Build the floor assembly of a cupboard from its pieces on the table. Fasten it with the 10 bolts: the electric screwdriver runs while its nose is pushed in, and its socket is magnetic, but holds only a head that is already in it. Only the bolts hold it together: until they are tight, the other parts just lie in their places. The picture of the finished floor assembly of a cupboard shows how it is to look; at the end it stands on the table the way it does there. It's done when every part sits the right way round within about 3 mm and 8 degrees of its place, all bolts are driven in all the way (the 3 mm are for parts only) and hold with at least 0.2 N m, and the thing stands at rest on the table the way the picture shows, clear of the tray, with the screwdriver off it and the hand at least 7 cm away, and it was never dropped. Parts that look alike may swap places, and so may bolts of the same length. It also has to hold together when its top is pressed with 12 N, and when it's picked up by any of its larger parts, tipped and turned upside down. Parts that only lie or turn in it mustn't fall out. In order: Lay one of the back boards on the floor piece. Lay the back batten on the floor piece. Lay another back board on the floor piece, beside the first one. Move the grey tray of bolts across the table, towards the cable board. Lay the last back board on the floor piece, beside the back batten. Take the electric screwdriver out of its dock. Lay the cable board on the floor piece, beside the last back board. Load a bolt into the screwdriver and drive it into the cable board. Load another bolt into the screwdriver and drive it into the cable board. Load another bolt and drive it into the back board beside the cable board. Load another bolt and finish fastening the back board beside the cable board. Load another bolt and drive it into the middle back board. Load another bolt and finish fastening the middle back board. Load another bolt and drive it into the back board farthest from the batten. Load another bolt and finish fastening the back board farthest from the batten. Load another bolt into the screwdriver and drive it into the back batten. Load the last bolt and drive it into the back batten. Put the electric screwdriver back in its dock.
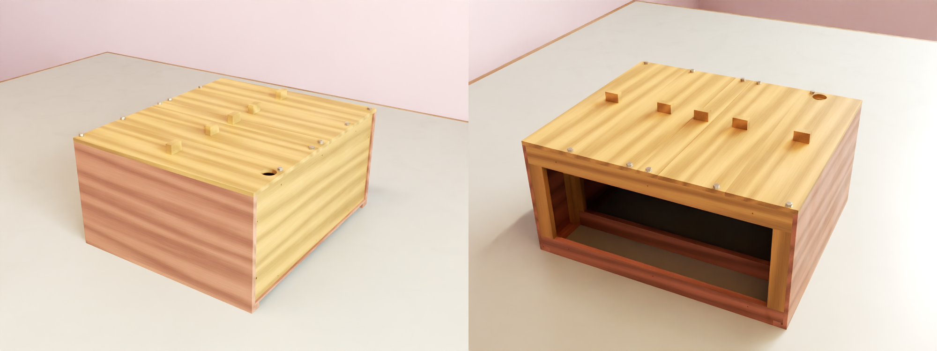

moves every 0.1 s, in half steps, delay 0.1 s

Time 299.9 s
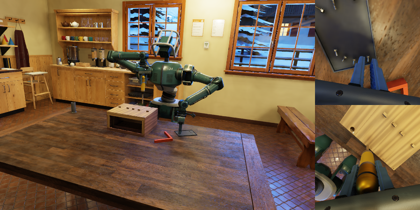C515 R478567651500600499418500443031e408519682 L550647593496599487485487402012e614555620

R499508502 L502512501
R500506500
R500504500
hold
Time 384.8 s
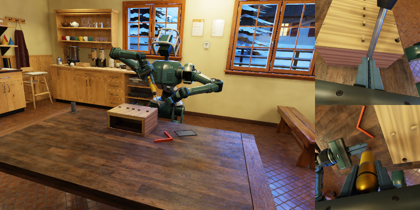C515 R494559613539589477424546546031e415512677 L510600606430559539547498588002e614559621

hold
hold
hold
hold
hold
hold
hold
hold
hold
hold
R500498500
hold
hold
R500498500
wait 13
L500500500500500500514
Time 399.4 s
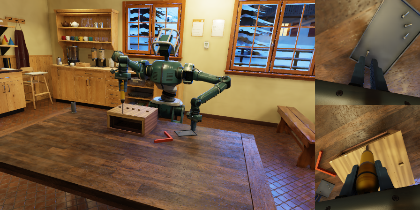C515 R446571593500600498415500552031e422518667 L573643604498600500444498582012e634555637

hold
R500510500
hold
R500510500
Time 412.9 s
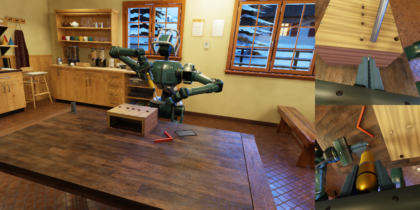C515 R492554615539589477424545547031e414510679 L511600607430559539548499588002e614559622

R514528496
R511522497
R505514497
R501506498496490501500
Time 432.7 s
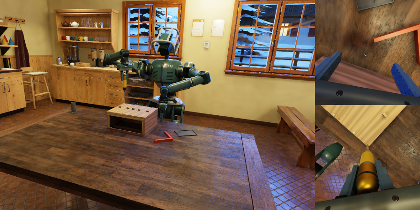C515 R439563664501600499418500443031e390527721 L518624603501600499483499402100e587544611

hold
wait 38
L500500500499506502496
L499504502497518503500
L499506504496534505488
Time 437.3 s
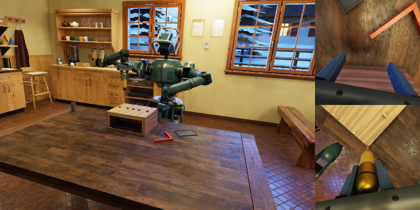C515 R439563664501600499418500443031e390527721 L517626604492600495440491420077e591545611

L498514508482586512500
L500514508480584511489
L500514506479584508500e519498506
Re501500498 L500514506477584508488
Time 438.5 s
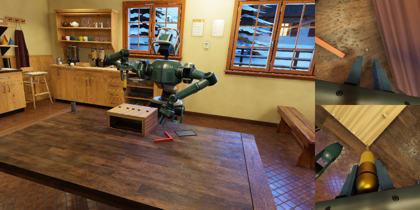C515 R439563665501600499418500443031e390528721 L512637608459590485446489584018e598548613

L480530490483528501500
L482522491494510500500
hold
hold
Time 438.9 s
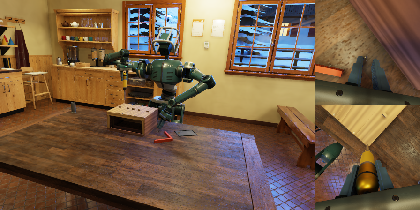C515 R438563664501600499418500443031e390527721 L508643607455588484463498593018e595552613

R502496501
hold
hold
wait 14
L499506498
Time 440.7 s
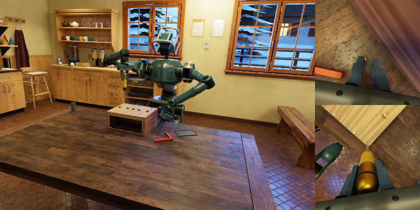C515 R439563665501600499418500443031e390527721 L508643607455588484463498593018e595552613

L493514496
L489520495
L491520495
L493516496
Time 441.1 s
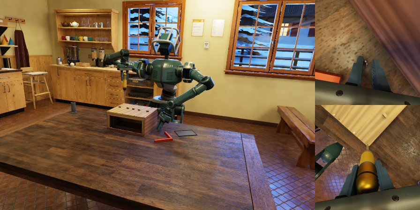C515 R439563665501600499418500443031e390527721 L507646606455588484463498593018e593554612

L494512498
L496510501
hold
hold
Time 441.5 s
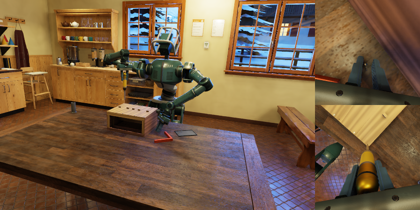C515 R439563665501600499418500443031e390527721 L506648606455588484463498593018e592556612

L501500498500500500482
hold
hold
hold
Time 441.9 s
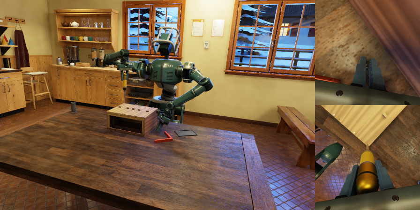C515 R439563665501600499418500443031e390527721 L506648605455588484463498593006e591556612

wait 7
L504494501
L508484502
L516476509
L529474521
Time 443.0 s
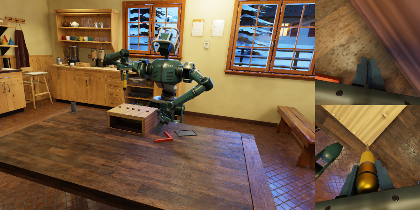C515 R439563665501600499418500443031e390527721 L507646606455588484463498593006e594554613

L544480535e558502517
L556490551
L565500562
L568502567e580528546
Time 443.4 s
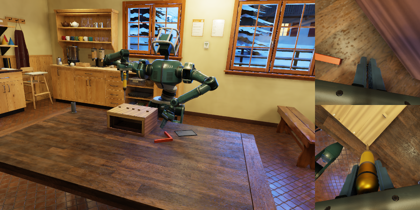C515 R439563665501600499418500443031e391528721 L517643615455588484463498593006e608556618

L571504566
L570502562e578524560
L558506552
R500498500 L541514539
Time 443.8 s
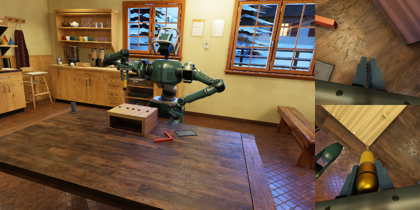C515 R439563665501600499418500443031e390528721 L532643628455588484463498593006e624561630

L522522523
L508524509
L502518501500500500514e498516506
L500510500500500500512
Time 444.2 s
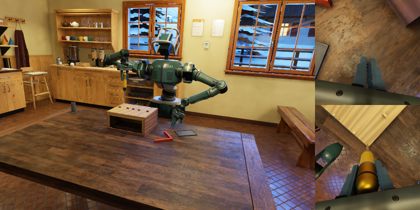C515 R439563664501600499418500443031e390528721 L536647632455588484463498593006e626564632

hold
hold
hold
hold
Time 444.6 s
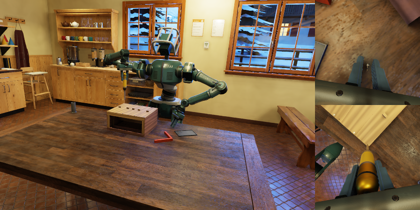C515 R439563664501600499418500443031e390528721 L536648632455588484463498593018e626564632

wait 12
L500498500
L498488499
L498470499501500498500
L496448499504500487500
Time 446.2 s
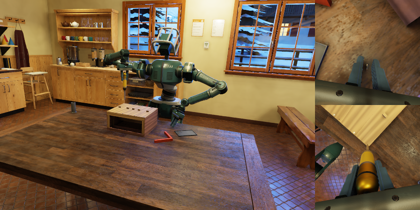C515 R439563664501600499418500443031e390528721 L535645632455588484463498593018e627563632

L495430496510500474500
L493420496515500461500
L492416498520500452503e417436433
L488432497517502455500
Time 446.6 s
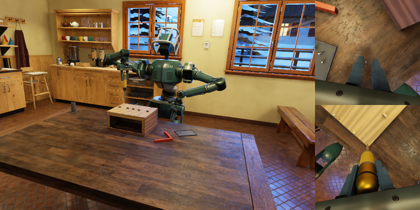C515 R439563664501600499418500443031e390527721 L534629631479598493462498592021e616553622

L483460495514502467512
L485484496508500479500
L487492494505500489517
L493498496502500494500
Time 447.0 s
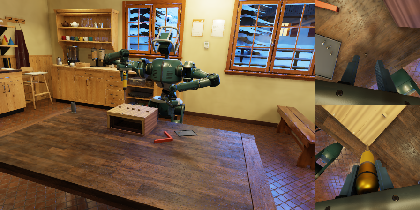C515 R439563664501600499418500443031e390527721 L531624630497600500462498593042e604548616

L497500497501500496518
L498500499
L498500499500500500518
hold
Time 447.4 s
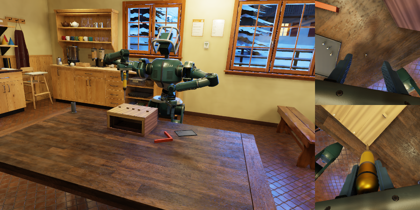C515 R439563664501600499418500443031e390527721 L530624630498600501462499593069e602548615

L500498500500500500518
hold
hold
hold
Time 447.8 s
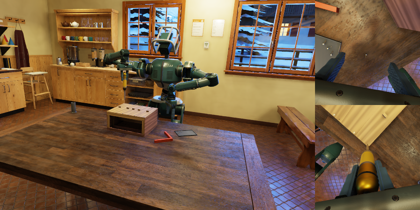C515 R439563664501600499418500443031e390527721 L530624630498600501462499593087e602548615

L500500500500500500514
hold
hold
hold
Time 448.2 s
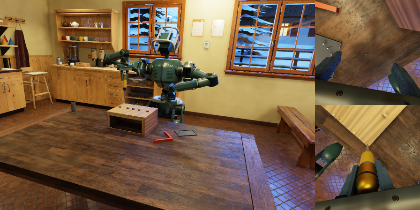C515 R439563665501600499418500443031e390527721 L530624630498600501462499593101e602548615

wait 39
L502502501500498500488
L506510502
L509516505500496500481
L513520506500494500500
L515522506500494500483
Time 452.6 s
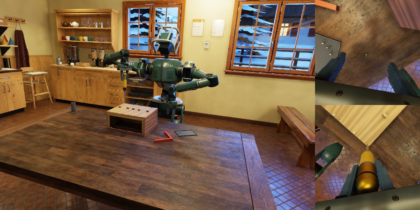C515 R439563664501600499418500443031e390527721 L532626630498600501460499592077e604549615

L513522506500496500500
L512522508500496500483
L512520508500494500500
L512520508500494500484
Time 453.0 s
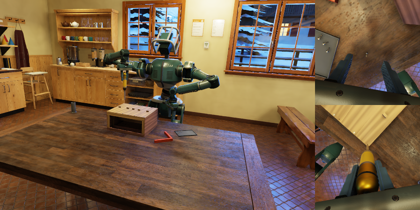C515 R439563664501600499418500443031e390527721 L534631632499600501457499590051e606552617

L513522506500494500500
L513522506500496500483
L513522506500494500500
L513522506500494500483
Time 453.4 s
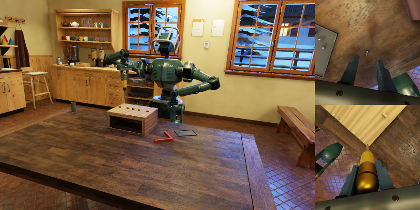C515 R439563664501600499418500443031e390527721 L537635633499600501453499588025e608555618

L512524508500494500500
L512528508500496500494
L507530504
L504528501500498500500
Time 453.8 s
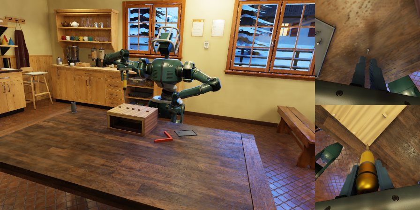C515 R439563665501600499418500443031e390527721 L540641634499600501450499587010e609558619

L500516500
hold
L500500500
hold
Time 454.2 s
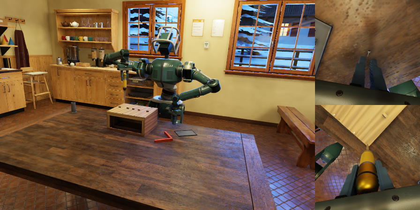C515 R439563665501600499418500443031e390527721 L540644634499600501449499586010e608559619

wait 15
L502506501e497496497
L502518499500498500500
L501524498500496500500
L502522501
L500518500
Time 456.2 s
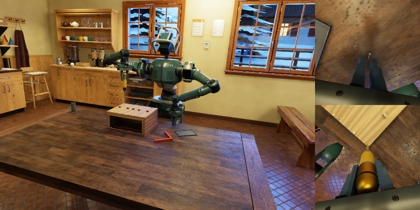C515 R439563664501600499418500443031e390527721 L540648634499600501448499585010e608561619

L498514499
L498510501
hold
hold
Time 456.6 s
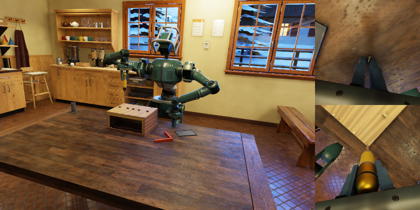C515 R439563665501600499418500443031e390527721 L540650634499600501448499585010e607562619

L500502500
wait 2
L500502500500500500490
hold
L499504502
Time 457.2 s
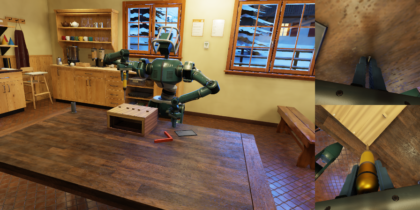C515 R439563665501600499418500443031e390527721 L540650634499600501448499585003e607562619

hold
L499500502
L499490502
L500476500
L501470498
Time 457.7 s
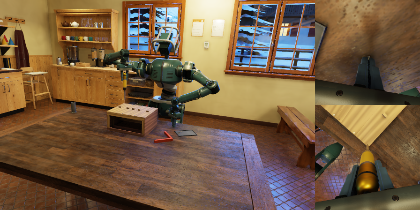C515 R439563664501600499418500443031e390527721 L540649635499600501448499585002e607561619

L502474501
L500486500
hold
L500500500
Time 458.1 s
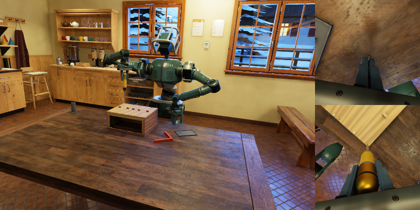C515 R439563665501600499418500443031e390527721 L540644634499600501448499585002e608559619

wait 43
L500498500
R508492494501500498500 L493490494503506505500
R516484488499500496500 L484476483507516512500
R530474475496500493500 L473460471510528524500
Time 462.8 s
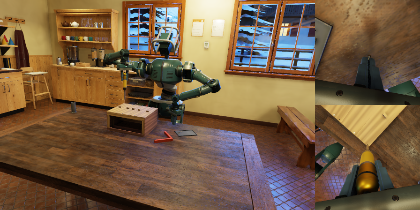C515 R440562664502600499418501443031e391526719 L539643634496600502451496587002e610557619

R542464464493500490500 L465446461511538532500
R551460454493500488500 L457436454511544541500
R556460450493500488500 L451428453510548546500
R560464451493500488500e520468452 L448424450507548550500
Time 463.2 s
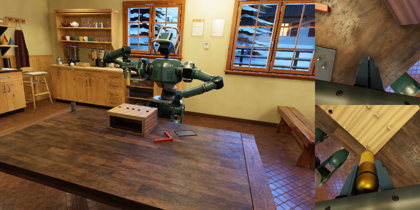C515 R449555656510599495418505443031e393520710 L531630626474595514480480596002e617551622

R560470451492500485500 L446422447502548551500e511490505
R560476449492500485500 L445424451499546554500
R559480446492500485500 L443428452497544555500
R560486444492500485500 L450434458493538554500
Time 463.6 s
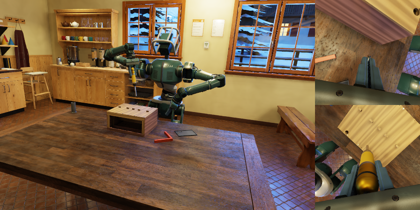C515 R461549645520598490419510443031e398515699 L520613615447580529521480596002e618552623

R560492442492500485500e522486452 L457436463492532550500
R565500442492500485500 L467450472493524540500
R567504442491500487500 L475468478494516527500
R567508442491500487500 L487486488496508513500
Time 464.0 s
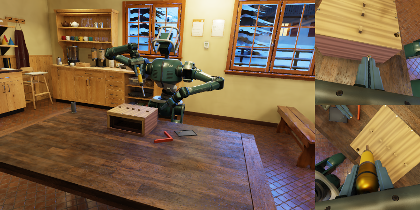C515 R475548633530594485420516442031e404513688 L512601608431562538545495589002e615556622

R564504443492500485500
R559506448492500485500 L499498502
R553508453493500488500e527502464
R538514467494500492500
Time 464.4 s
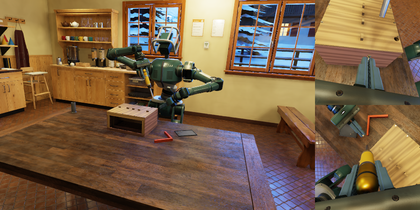C515 R488549621539590480422520441031e410514678 L511600607430560539547498588002e614556622

R523520484
R510516495
hold
hold
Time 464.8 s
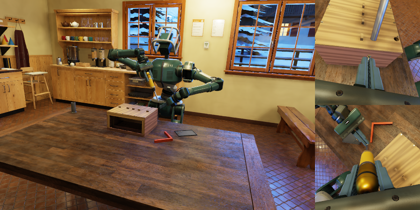C515 R492553618541589478422521441031e411515676 L511600607430560539547498588002e614556622

hold
L500500500
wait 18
R502508499
R507520498
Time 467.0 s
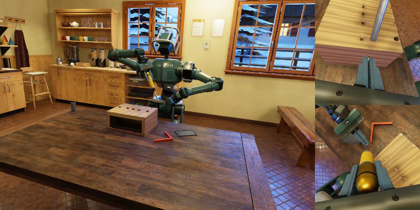C515 R492554617541589478422521441031e411515676 L511600607430560539547498588002e614556622

R511528497
R514526496
R513520498
R506512500 L500498500
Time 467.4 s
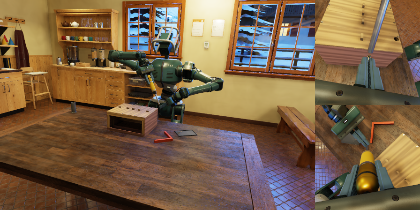C515 R495559617541589478422521441031e412517674 L511600607430560539547498588002e614556622

R502504501505514495500
R500500500515532492500
R502498501520544489500 L500500500499500502500
R502498501522546490500
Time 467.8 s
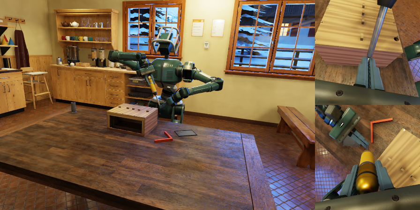C515 R495560616541589478414530459031e413516674 L511600607430560539547498588002e614556622

R502498501520546489500
R500498500520546489500
R499498502520546489500e505482505
R500498500520546489500
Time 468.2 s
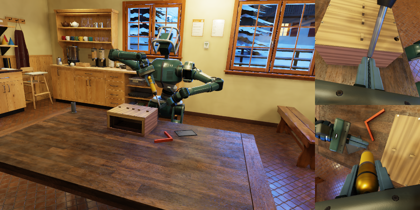C515 R496560615540589477409540496031e413514674 L511600607430560539547498588002e614556622

R500498500520544489500
R500498500522546490500
R502498501522546490500
R501498502520546489500
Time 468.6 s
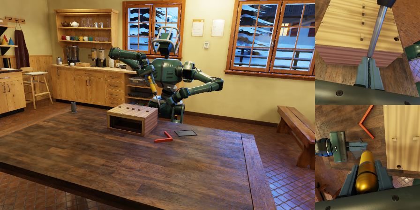C515 R495560614540589478417545532031e414511675 L511600607430560539547498588002e614556622

R501498502515532492500
R500500500
R500498500
R498498499
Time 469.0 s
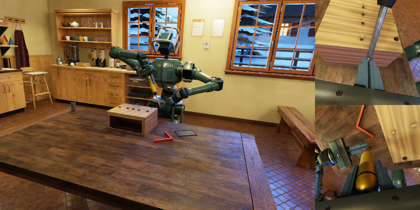C515 R495560614540589478424546547031e415510675 L511600607430560539547498588002e614556622

R498496501500500500500 L500498500
hold
hold
hold
